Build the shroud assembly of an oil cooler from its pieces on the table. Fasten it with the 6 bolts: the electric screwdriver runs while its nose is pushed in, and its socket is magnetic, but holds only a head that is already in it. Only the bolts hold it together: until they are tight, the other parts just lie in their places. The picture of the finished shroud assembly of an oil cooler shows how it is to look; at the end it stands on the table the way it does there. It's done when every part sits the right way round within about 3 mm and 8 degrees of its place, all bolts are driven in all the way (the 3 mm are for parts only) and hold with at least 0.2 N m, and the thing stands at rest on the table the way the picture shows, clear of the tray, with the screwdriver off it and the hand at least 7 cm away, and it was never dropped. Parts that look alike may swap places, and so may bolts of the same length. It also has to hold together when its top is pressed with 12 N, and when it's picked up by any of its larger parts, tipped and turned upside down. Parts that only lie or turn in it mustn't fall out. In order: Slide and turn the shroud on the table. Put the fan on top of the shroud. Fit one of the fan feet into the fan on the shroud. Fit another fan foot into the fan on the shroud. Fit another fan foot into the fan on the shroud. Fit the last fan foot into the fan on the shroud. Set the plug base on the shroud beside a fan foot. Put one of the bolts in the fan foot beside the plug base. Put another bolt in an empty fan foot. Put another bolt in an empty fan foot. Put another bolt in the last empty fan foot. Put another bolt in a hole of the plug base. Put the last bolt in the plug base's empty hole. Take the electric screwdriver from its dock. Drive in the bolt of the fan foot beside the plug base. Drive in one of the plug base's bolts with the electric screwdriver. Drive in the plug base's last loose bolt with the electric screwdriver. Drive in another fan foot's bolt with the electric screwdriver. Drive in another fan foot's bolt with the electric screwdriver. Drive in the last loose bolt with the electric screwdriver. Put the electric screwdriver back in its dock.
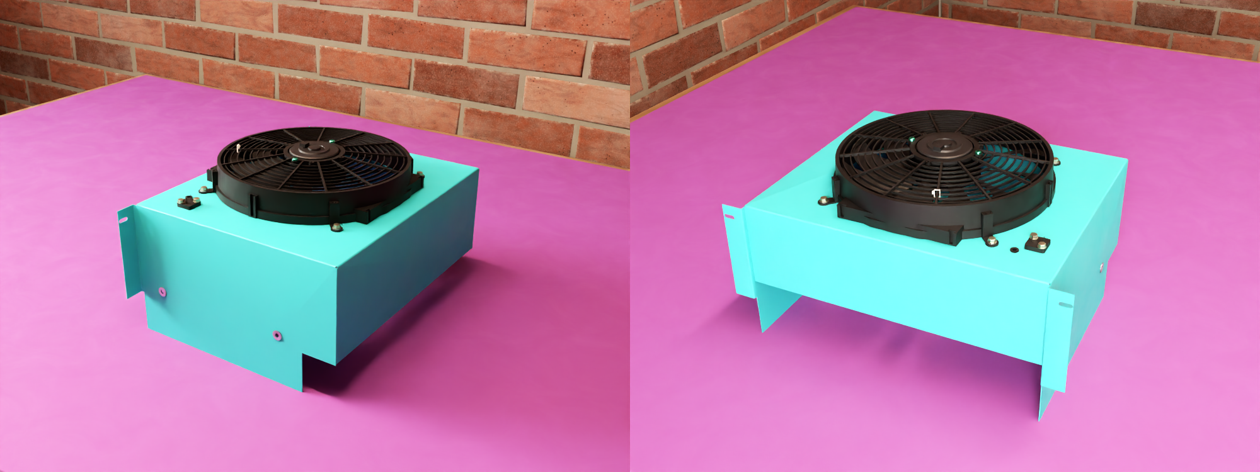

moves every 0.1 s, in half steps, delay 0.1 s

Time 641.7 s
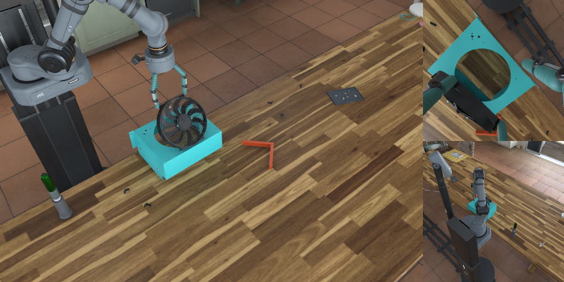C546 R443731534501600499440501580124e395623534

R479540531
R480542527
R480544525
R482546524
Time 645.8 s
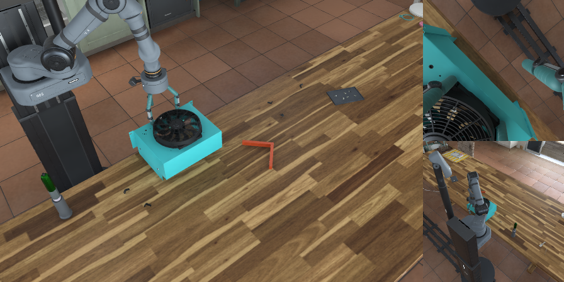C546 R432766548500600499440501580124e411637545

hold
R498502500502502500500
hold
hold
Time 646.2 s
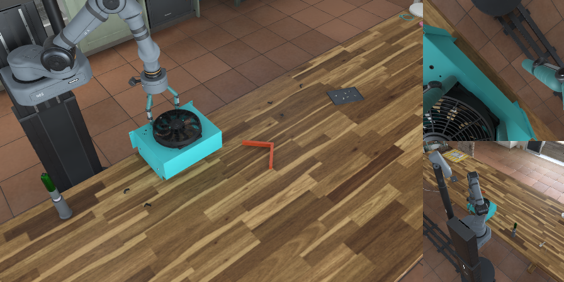C546 R432766548500600499440501580124e411637545

hold
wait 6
R498504500
hold
R496504499
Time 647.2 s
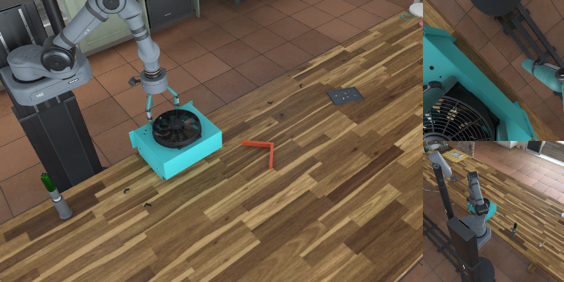C546 R432766548500600499440501580124e411637545

hold
hold
hold
hold
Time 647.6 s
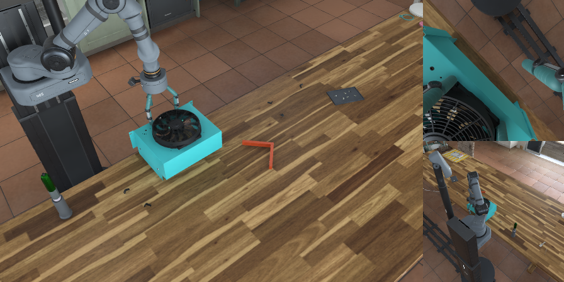C546 R431766548500600499440501580124e411637545

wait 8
R498504500502502500514
hold
R500502500
hold
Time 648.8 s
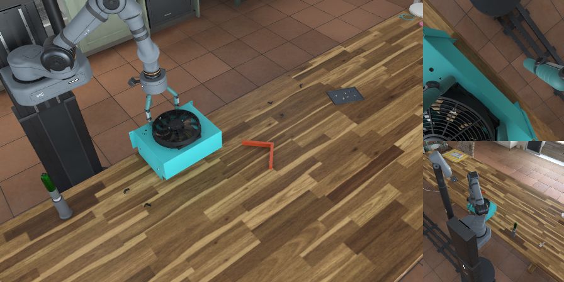C546 R431766548500600499440501580128e411637545

hold
hold
hold
hold
hold
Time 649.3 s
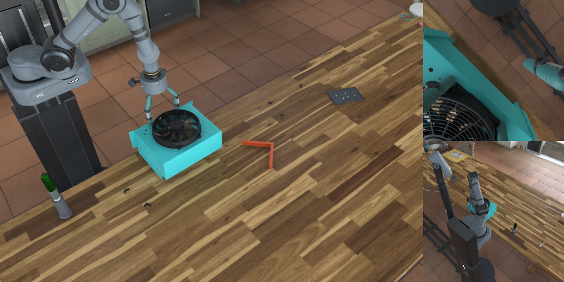C546 R431766548500600500441500580128e411637545

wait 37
R500498502
R497498504
R495496507
R493492509
R493486509
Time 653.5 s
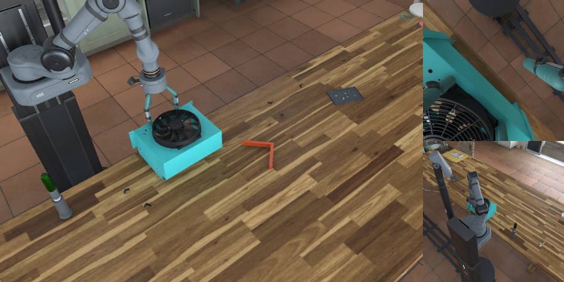C546 R430766549500600500441500580128e410637545

R495474507
R495446503
R495428493500502500490
R495434465500512500500
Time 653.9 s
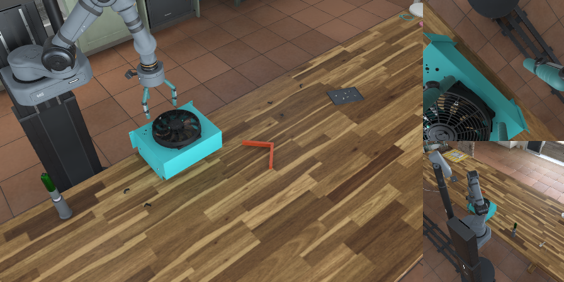C546 R429757550501600500441501580128e405631546

R496450435500522500478
R495464412500528502500
R493474402500532502481
R493476400500532500500
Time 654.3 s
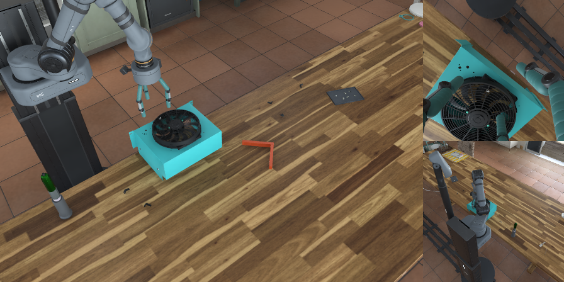C546 R428746535500600500455501589104e396624536

R495476400500532500481
R495478402500532500500
R495480402500530500482
R495478400498530500500
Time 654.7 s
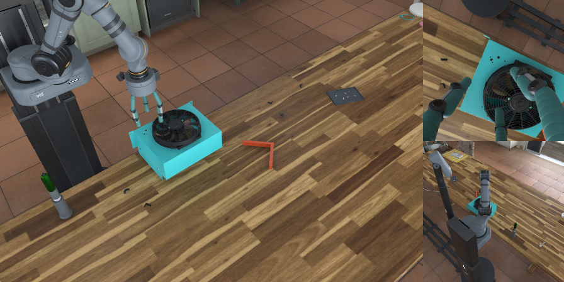C546 R427741514501600500478500598079e390622522

R496476398498532500482
R497478400500532500500
R497478402500530500482
R497480400498530500500
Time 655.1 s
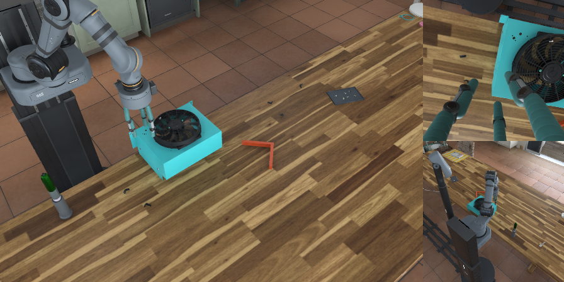C546 R426736492501600501502499600055e386623510

R497478400498530500481
R497476402498530500500
R496478406498530500482
R497482417500528500500
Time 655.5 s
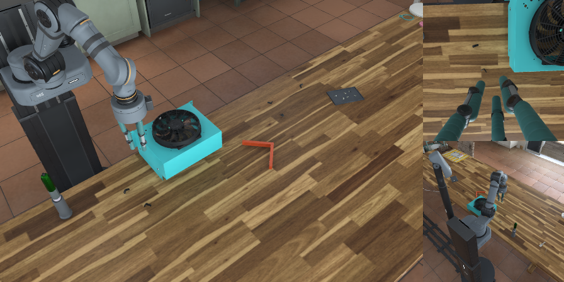C546 R425731470501600500525500597030e384626499

R497484431500522500500
R498488451498514500500
R498494471498508500500
R500498490
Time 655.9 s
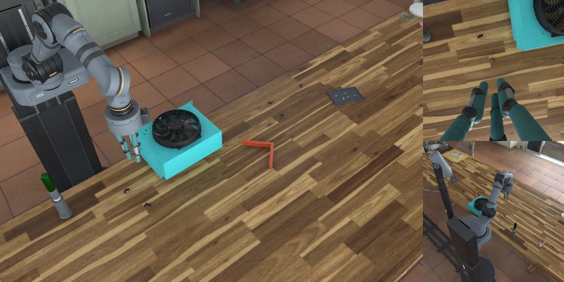C546 R424728457500600500539500592020e383629491

hold
hold
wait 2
R500504500
R500514500e502512502
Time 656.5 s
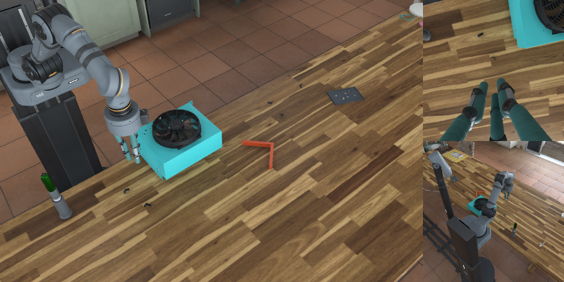C546 R424728456500600500540500592020e383630490

R500526500e501526504
R502536500e499538504
R500544500e500546502
R498552500e498554500
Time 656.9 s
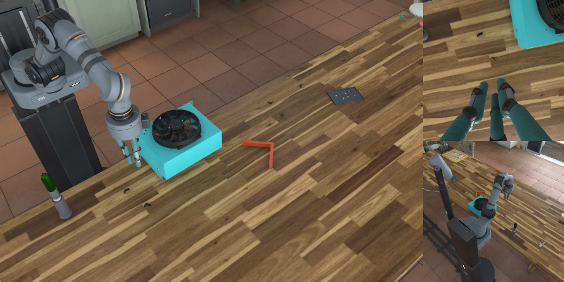C546 R425733456501600500540500592020e384635491

R500558500e498562502
R500564500e497570504
R500570500e497578506
R500572500e495586509
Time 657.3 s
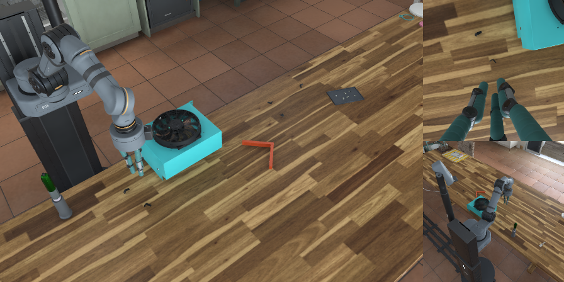C546 R424746456500600500540500592020e384646490

R500570500e492592513
R498566500e489596517
R498562500e488598522
R500554500e489596529
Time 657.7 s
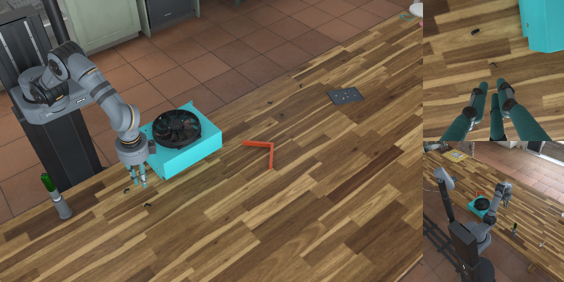C546 R425762456499600500540501592020e385659487

R500548500e492590535
R498540500e496580538
R498528500e496568540
R498518500e494558536
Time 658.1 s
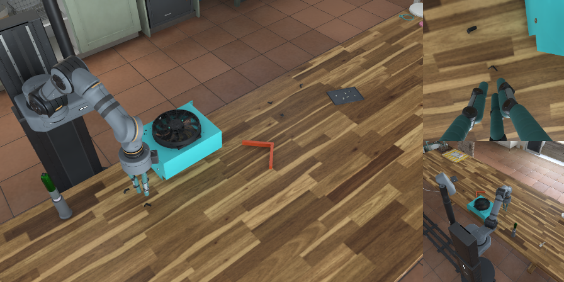C546 R425773456499600499540501592020e384670486

Re493548529
Re492536523
Re494524515
hold
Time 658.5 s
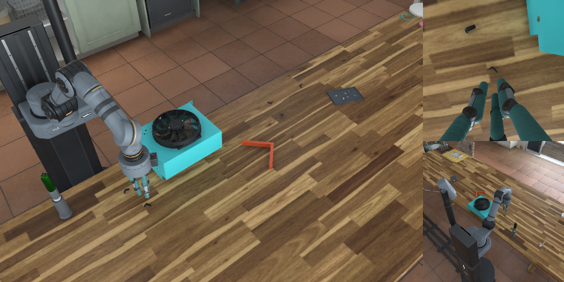C546 R424775456501600500540500592020e384676490

hold
hold
hold
hold
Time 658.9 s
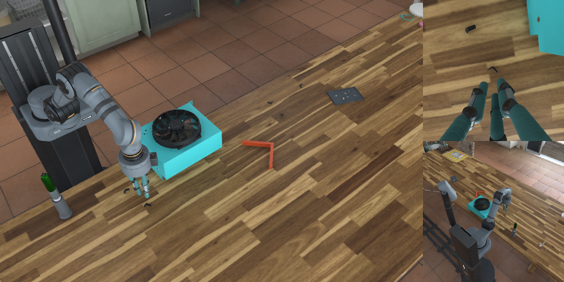C546 R424775456501600500540500592020e383677491

hold
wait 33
R500500500500502500500
R500502500500508500500
R500504500500516500500
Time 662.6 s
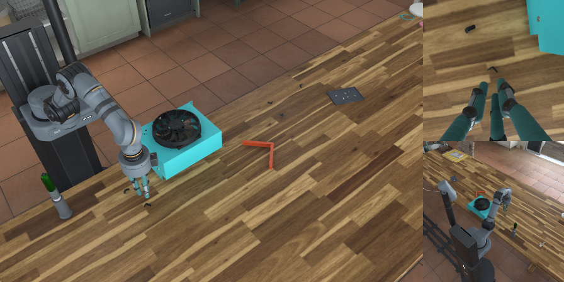C546 R424775456501600500541500591020e383677491

R498510502500530500500
R496514501500542500500
R495516503500552500500
R494516501500558500500
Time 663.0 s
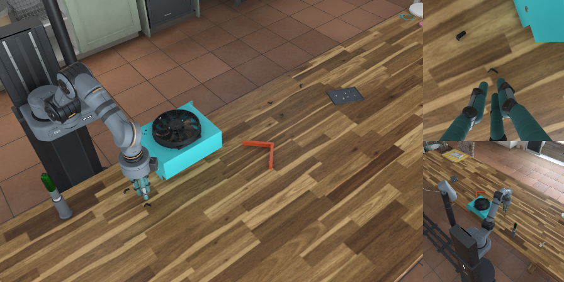C546 R424778456501600500563500578020e384677491

R494516501500560500500
R494516501500560500500
R496518501500558500500
R498518502500558500500
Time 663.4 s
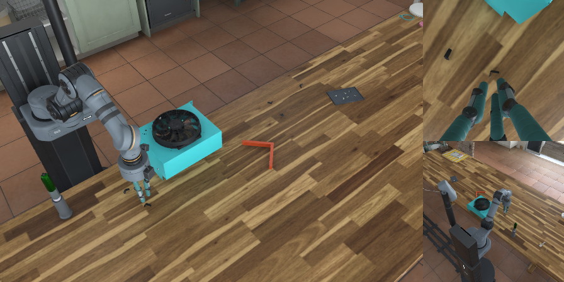C546 R423781456500600500591500542020e385678491

R496516501500560500500
R493516503500560500500
R493518503500558500500
R496518501500556500500
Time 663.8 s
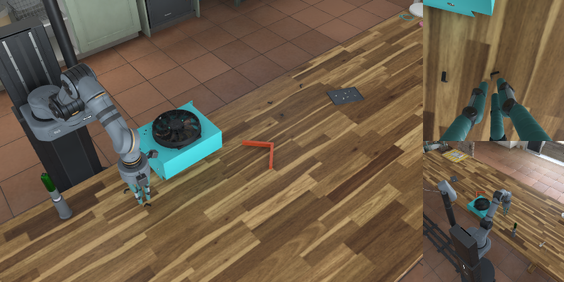C546 R422785457500600500600500498020e386679491

R496516501500552502500
R498512502500544502500
R498508500500530500500
R498504500500516500500
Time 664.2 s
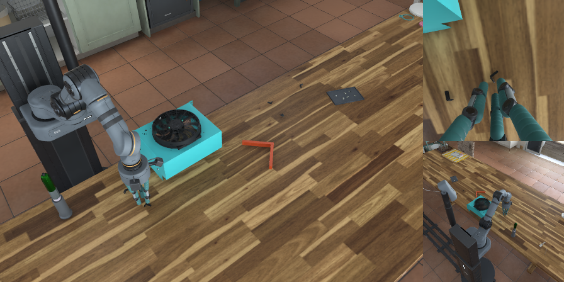C546 R421788457500600500593500462020e388680491

R500502500500506500500
hold
R500500500
hold
hold
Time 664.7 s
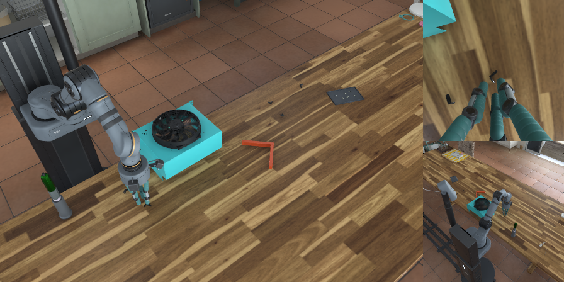C546 R421789457500600500591500458020e388680491

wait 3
R504504501
R512508502
R522518501
R530528501
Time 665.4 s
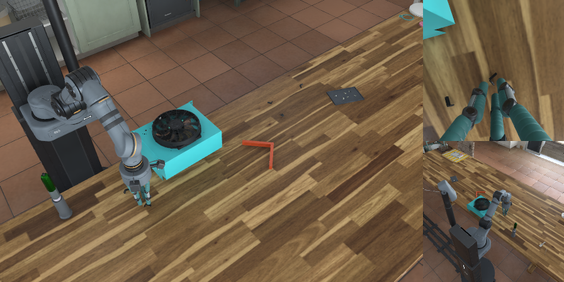C546 R422790457500600500591500458020e389681491

R526532500
R514526498
R504518499
R500512500
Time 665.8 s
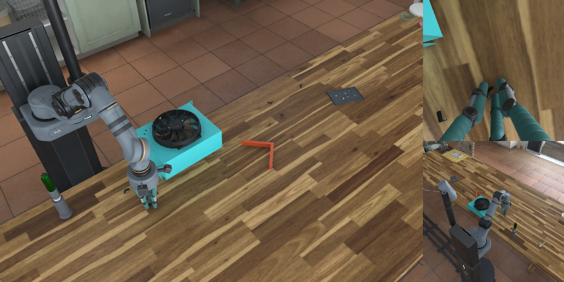C546 R427796457500600500591501458020e393686490

R498508500
hold
R500500500
R500500500500500500486
hold
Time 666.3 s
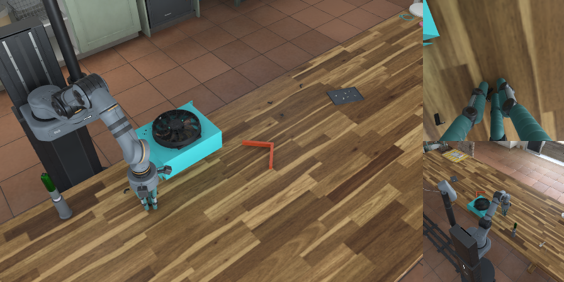C546 R427798457500600500591500458020e394687489

hold
hold
hold
hold
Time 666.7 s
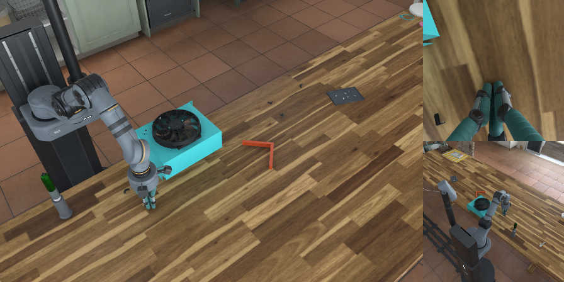C546 R427798457500600500591500458006e394687489

hold
R500498500500500500507
hold
R500500500
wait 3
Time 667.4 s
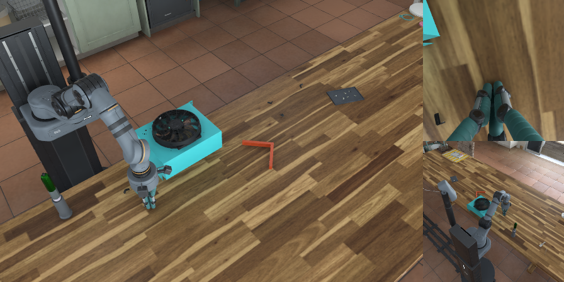C546 R427797457500600500591500458006e394687489

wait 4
R500498500
R500488500
R502478502
R505464507501496496500
R508456513504492488500
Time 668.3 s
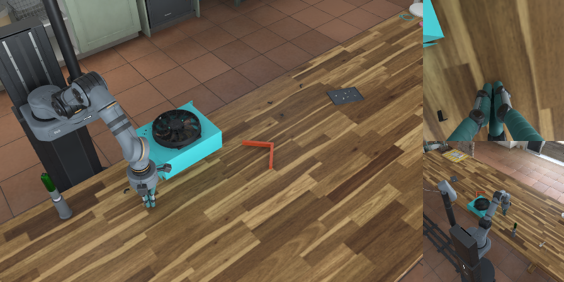C546 R427794457500600500591500459006e393686490

R509458520510482475500
R509466522516474462500
R510466524519470456500
R514462526519468454500
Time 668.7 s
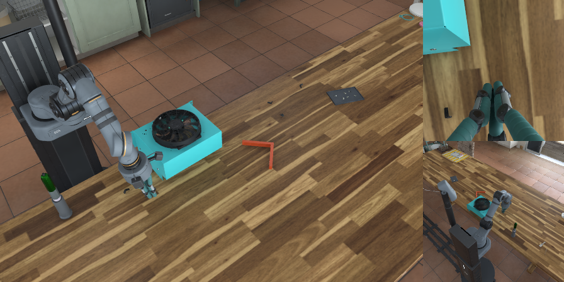C546 R429785462520598509594483472006e384678491

R515460531519468454500
R517458533519468454500
R517458531519468454500
R516458529517468454500
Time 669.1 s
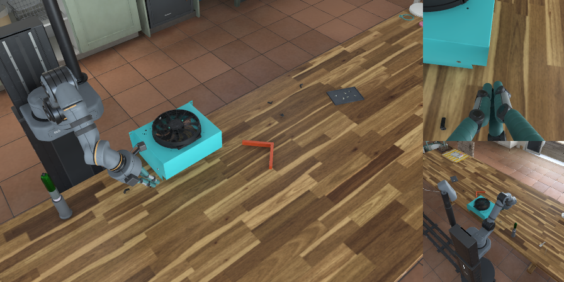C546 R432776469546584529589455490006e374676484

R516456529512474449500
R516456529508480447500
R516456529505484444500
R516456529505486444500
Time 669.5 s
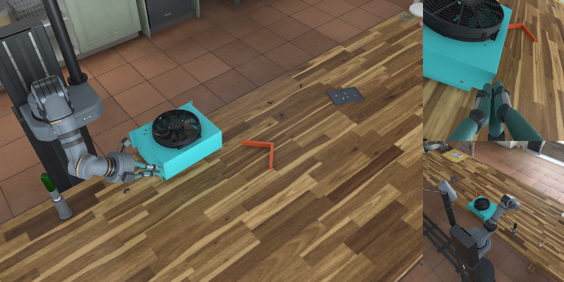C546 R435767475566560545567426501006e368678476

R514458526505486444500
R512460524503484444500
R509466522503484444500
R507474519504486448500
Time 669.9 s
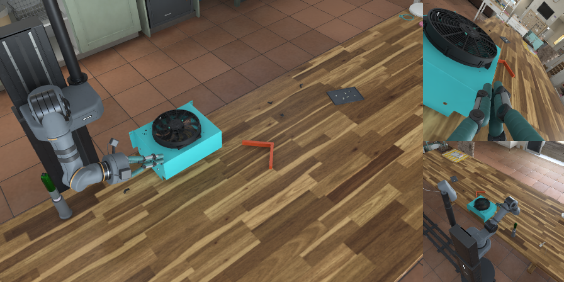C546 R438758481579529554531405505006e366684468

R509488518504490460500
R507502517502494476500
R504514513
R499520504
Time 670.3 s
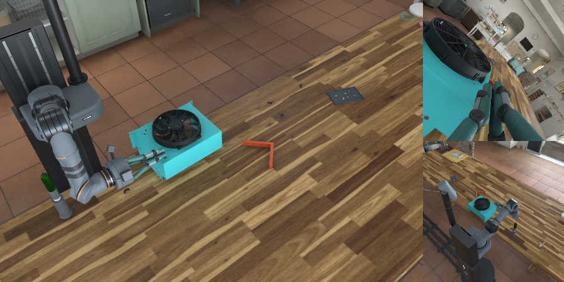C546 R440756485580508559506400505006e369696461

R500518500
R500512500500500500500
hold
hold
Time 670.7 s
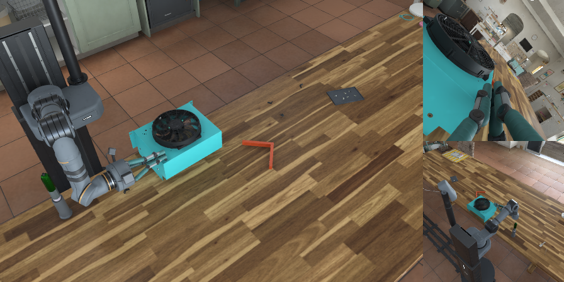C546 R440760485580507559506400504006e370699459

hold
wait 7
R500502498
R502504498
R502506498
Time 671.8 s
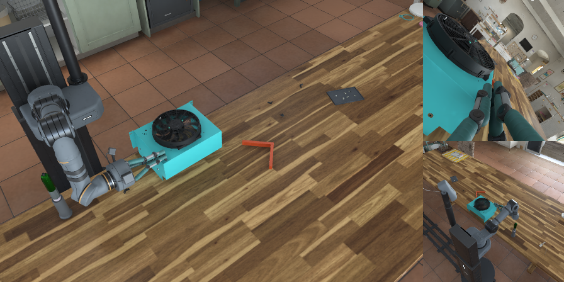C546 R440760485580507559506400504006e370700459

hold
R500504500
R500504500
R502504500
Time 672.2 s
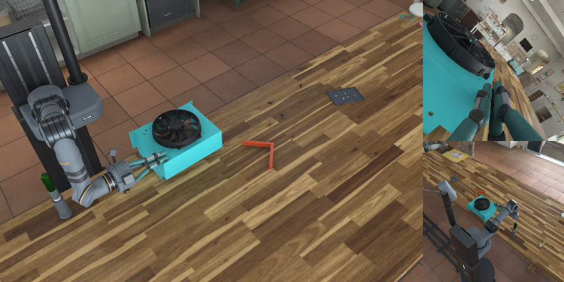C546 R440761485580507559506400504006e371700459

R502504500
R500500500
hold
hold
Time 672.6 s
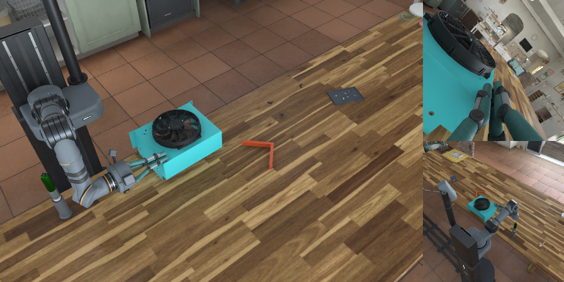C546 R440761485580507559506400504006e371701459

hold
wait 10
R500500500500500500514
R500500500500500500509
hold
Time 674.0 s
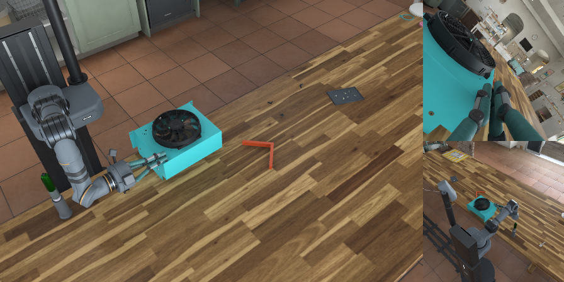C546 R440761485580507559506400504010e371701459

hold
R500498500
R502494500
R500486500
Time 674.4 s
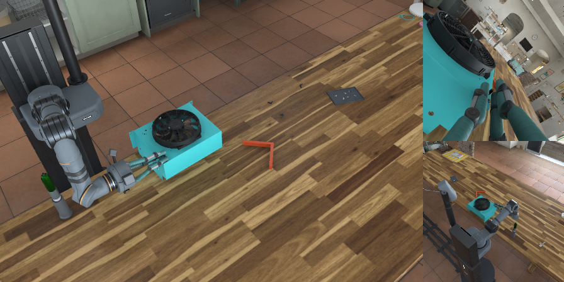C546 R440761485580507559506400504015e371701459

R500474500
R500466500501500504503
R500474500500506524500
R500488500497512544500
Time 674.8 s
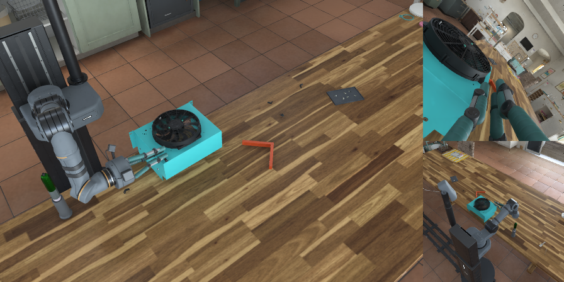C546 R440755485580510559510401504018e370696461

R500494502498514554500
R500496502497514558500
R500498500497514560500
R498498500497514558500
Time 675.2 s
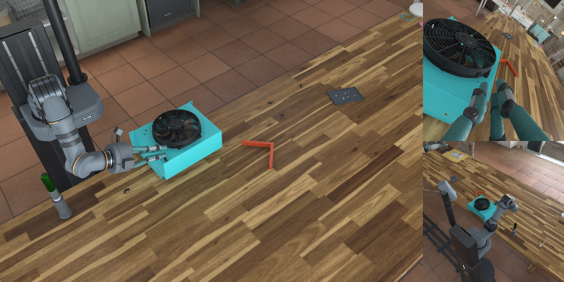C546 R440754485575544550549413503018e366677477

R496498499497516558500
R496498499497518558500
R498498500492524553500
R498498500486530550500
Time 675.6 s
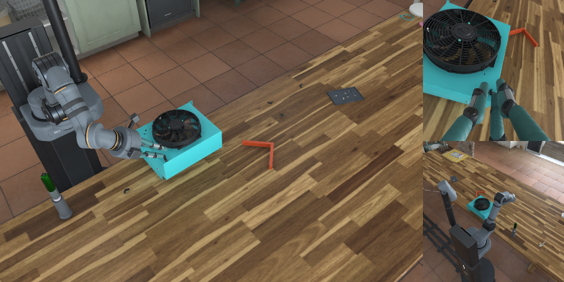C546 R439753484555574539581442497018e367668492

R496496499482534548500
R496496499480534548500
R496496499482532548500
R494498499482532548500
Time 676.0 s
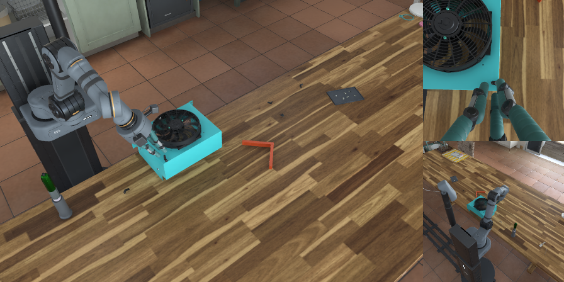C546 R439752484532593517594472481018e372665507

R494498499483530544500
R494496499486526538500
R496498501490518527500
R496500501494512515500
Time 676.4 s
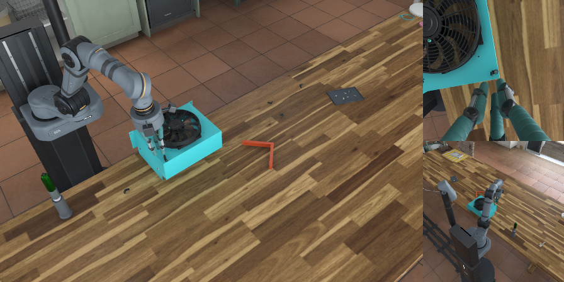C546 R438750483505600501593496463018e384668513

R496502501497506508500
R498502502
hold
hold
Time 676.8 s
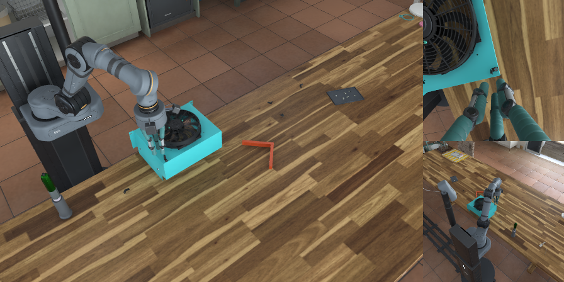C546 R438751483501600499591499459018e387669514

hold
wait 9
R502502500
R507514505502500500500
R511526508502502502500
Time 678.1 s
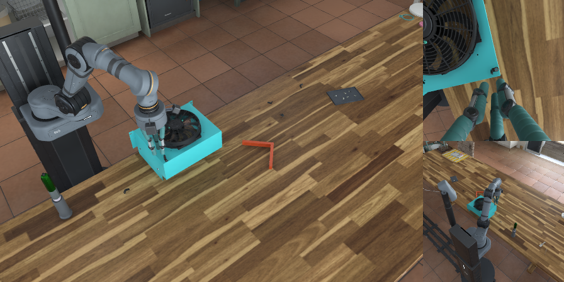C546 R438751483500600499591499459018e387669514

R513536508
R511538508500502500500
R505528505
R502516502
